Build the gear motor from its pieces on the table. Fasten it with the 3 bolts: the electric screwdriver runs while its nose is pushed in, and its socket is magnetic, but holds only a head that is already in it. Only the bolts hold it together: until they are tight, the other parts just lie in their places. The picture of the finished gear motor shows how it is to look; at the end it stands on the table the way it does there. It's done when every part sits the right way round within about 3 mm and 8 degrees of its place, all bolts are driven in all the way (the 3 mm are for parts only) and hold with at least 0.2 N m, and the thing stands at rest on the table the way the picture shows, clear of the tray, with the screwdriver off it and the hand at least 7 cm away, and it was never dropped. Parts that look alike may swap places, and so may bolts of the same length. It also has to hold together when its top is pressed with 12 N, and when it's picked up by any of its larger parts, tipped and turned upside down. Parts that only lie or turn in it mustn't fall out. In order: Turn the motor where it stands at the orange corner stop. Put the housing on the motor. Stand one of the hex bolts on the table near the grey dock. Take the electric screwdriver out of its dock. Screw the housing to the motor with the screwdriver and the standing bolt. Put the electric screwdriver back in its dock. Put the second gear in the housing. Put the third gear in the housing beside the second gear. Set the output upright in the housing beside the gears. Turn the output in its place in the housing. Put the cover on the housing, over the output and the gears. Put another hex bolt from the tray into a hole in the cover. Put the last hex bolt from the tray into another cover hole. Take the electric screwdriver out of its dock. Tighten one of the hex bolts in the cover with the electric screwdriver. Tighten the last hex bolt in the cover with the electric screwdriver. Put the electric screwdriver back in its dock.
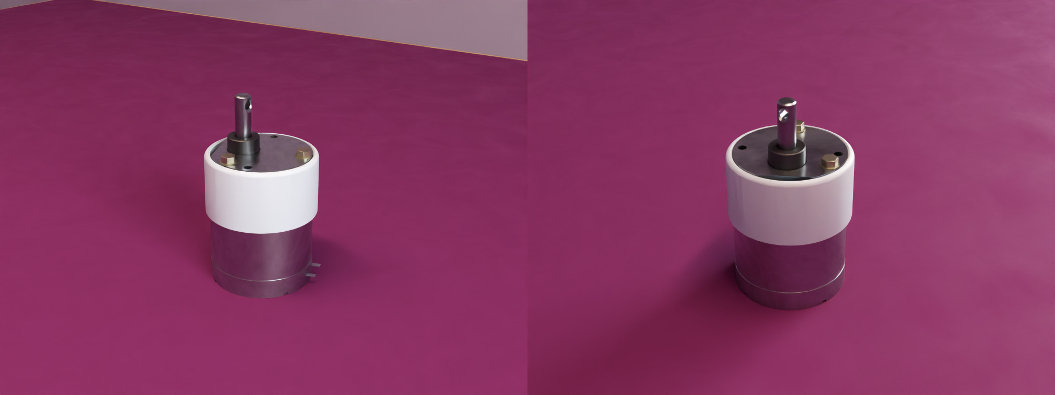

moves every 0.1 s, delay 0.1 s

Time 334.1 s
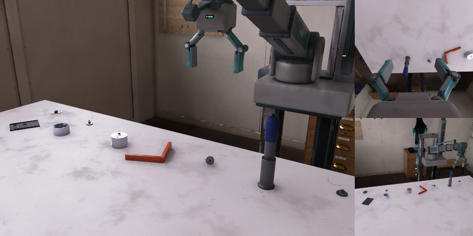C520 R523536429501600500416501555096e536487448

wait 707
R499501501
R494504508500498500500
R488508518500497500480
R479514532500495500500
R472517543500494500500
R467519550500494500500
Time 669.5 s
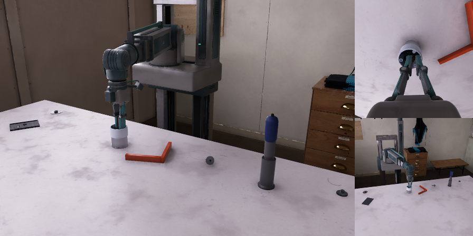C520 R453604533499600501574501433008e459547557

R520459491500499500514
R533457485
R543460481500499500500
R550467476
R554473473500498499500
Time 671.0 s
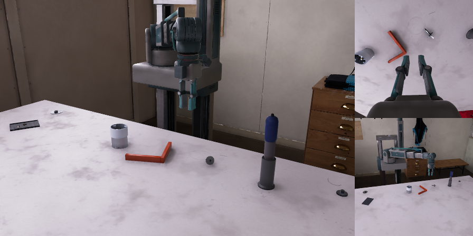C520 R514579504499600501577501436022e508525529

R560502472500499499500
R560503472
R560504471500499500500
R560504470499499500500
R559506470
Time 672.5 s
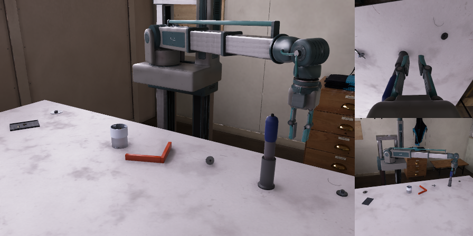C520 R593592467500600501580501440022e582536488

R555530474500499500500
R551536476
R545540478500499500500
R535545481500499499500
R526548485
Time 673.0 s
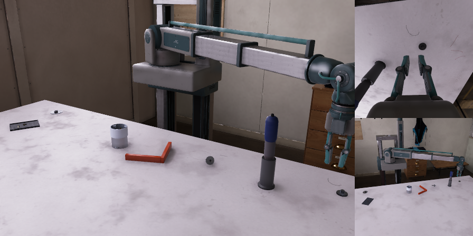C520 R613605458499600501581501441022e599546479

R515542492500499499500
R507532497
R502517500
hold
R500502500
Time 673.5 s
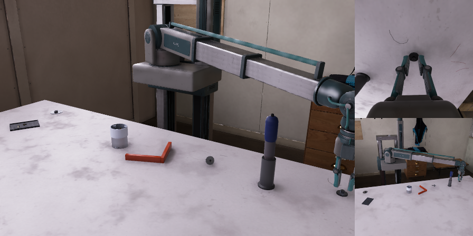C520 R618620455500600501581500442022e605561475

hold
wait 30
R500502500499499501500
R500503500
R500505500
R500505500
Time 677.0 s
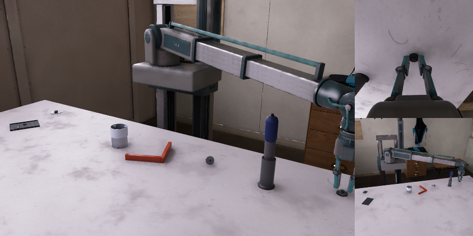C520 R618621455499600500582501443022e605562476

R500505499
R500504499
hold
R500501500500500500478
hold
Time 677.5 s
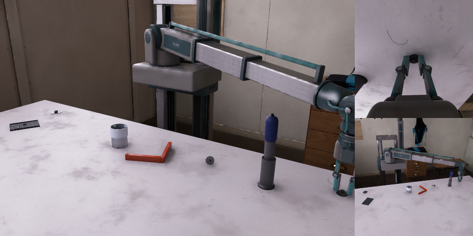C520 R618622455499600500582501443022e605563475

hold
hold
hold
hold
hold
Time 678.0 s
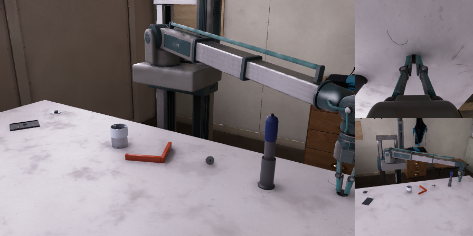C520 R618623455499600500582501443009e605563475

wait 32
R501497501
R502490504500501500500
R502479512500503500500
R499469524500506500500
R490463535500508500500
R478462542500509500500
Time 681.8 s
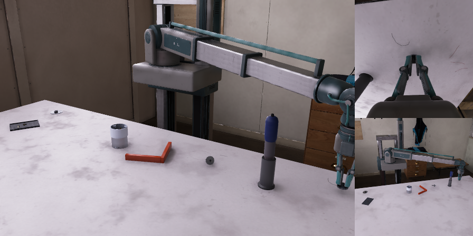C520 R618615460499600500579501439009e605555482

R467464543500509500500
R459469544500508500500
R454474543500508500500
R450477541501508500500
R447479539501508500500
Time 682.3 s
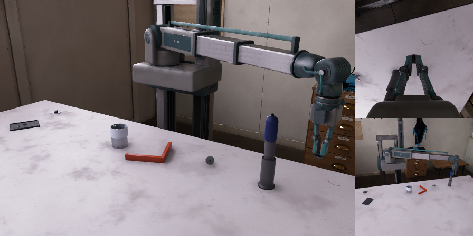C520 R603601478500600500571500430009e588543501

R446481537501507500500
R446482536500507500500
R445484534500507501500
R444486533500507501500
R444487532500507500500
